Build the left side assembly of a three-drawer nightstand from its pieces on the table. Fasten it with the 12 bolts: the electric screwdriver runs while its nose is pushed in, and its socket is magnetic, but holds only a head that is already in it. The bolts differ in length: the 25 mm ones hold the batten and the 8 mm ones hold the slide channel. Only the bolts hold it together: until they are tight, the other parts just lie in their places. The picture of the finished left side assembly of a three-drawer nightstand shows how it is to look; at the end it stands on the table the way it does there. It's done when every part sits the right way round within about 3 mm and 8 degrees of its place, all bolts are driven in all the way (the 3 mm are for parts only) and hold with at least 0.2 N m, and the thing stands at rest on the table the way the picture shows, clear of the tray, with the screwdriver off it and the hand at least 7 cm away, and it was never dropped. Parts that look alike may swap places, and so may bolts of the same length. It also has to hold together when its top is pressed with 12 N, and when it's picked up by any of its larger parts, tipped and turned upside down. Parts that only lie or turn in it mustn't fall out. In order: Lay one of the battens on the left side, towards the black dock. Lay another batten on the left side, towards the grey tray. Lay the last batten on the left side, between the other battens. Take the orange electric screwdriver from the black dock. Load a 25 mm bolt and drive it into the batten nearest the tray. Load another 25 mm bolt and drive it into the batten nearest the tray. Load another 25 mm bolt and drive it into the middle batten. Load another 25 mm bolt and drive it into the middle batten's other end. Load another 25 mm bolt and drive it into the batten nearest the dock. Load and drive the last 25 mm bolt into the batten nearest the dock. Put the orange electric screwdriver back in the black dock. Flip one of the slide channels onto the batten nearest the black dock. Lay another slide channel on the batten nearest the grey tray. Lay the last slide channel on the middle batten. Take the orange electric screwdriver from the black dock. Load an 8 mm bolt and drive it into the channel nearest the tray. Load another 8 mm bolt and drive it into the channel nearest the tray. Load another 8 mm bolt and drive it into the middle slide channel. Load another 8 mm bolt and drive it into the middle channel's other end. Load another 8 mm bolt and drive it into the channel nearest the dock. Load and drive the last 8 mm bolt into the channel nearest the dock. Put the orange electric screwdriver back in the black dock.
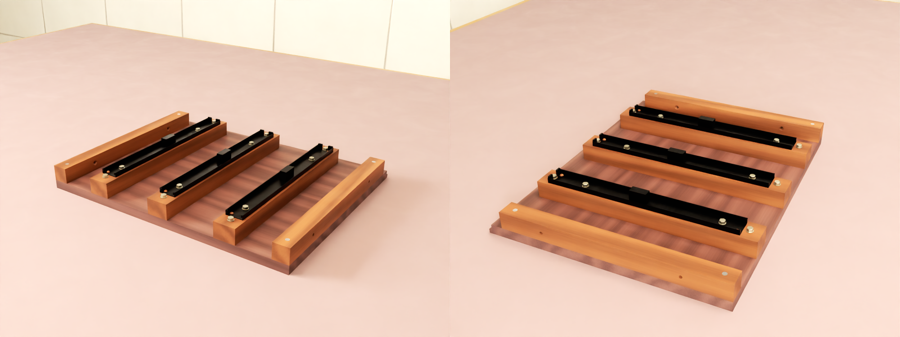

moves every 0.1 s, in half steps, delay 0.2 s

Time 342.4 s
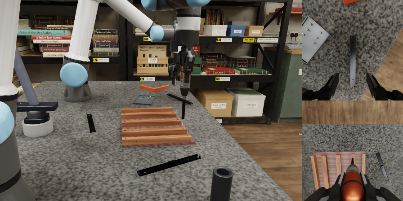C517 R529542445500600499509500400035 L539571555500600499586501552062

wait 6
R500502500
R501508499
R501510499
R503508500
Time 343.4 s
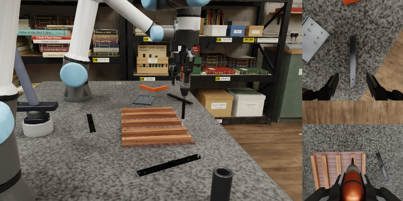C517 R529542445500600500509500400035 L539571555500600499586501552062

R503506500
R500506500
R500504500
R500502500
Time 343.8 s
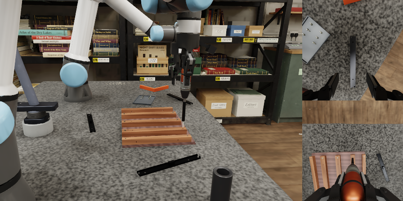C517 R530545445500600499509500400035 L539571555500600499586501552062

R499502499
hold
R500498500
hold
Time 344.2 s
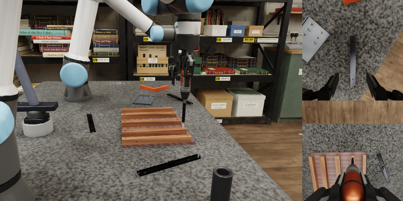C517 R530546445500600499509500400035 L539571555500600499586501552062

hold
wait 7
R500500500
R500504500
R500508500
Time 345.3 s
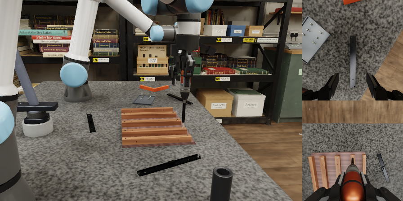C517 R530546445500600500509500400035 L539571555500600499586501552062

R500508500
R500508500
R500510500
R500510500
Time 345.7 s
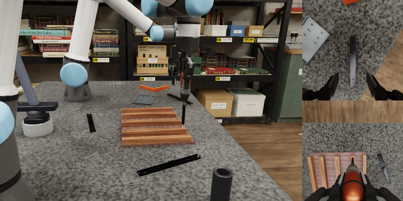C517 R530548445500600499509500400035 L539571555500600499586501552062

R500510500
R500508500
R500510500
R499510499
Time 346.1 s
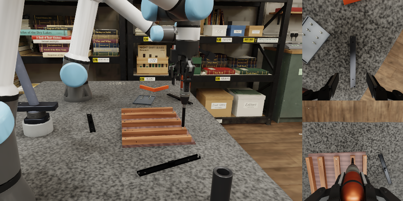C517 R530550445500600499509499400035 L539571555500600499586501552062

hold
R496508499
hold
hold
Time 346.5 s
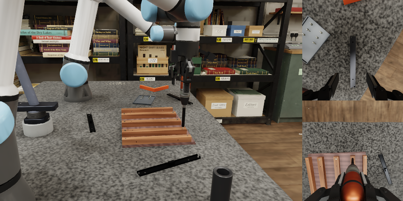C517 R530550445500600500509500400035 L539571555500600499586501552062

R499508499
hold
hold
hold
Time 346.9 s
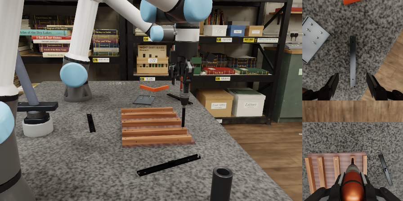C517 R529551445501600500509500400035 L539571555500600499586501552062

hold
hold
hold
R499508499
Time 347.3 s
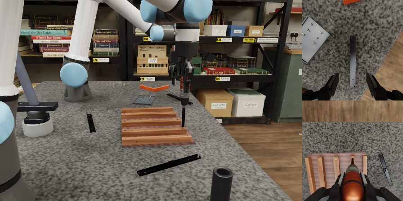C517 R529551445501600500509500400035 L539571555500600499586501552062

R499510499
hold
hold
hold
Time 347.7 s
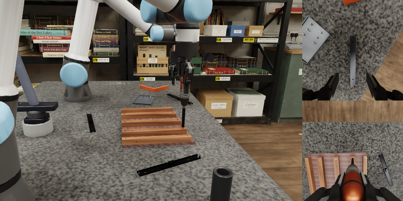C517 R529551445500600500509500400035 L539571555500600499586501552062

hold
R497510500
hold
hold
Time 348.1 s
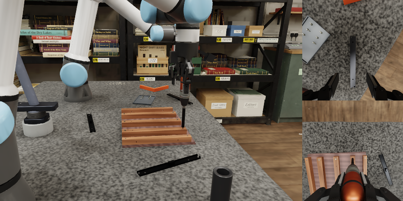C517 R529551445501600500509500400035 L539571555500600499586501552062

hold
R499510499
hold
hold
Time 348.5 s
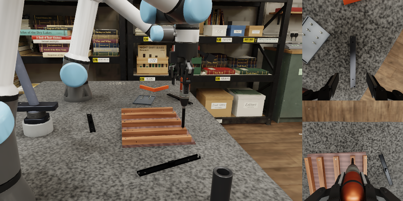C517 R529551445501600500509500400035 L539571555500600499586501552062

hold
hold
hold
hold
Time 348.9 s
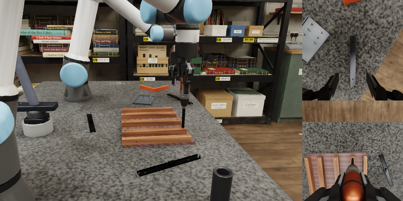C517 R529552445501600500509500400035 L539571555500600499586501552062

hold
hold
R499510499
hold
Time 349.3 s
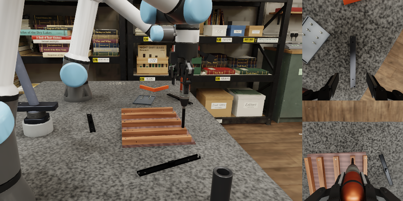C517 R529552445501600500509500400035 L539571555500600499586501552062

hold
hold
hold
hold
